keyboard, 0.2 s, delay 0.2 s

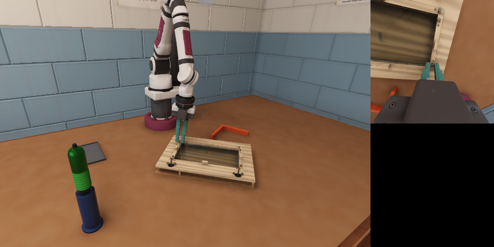R -14 376 702, -10 99 2, -98 -10 15, 11. Camera 426, 1 40 91, 100 -2 0

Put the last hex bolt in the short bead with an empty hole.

> x11
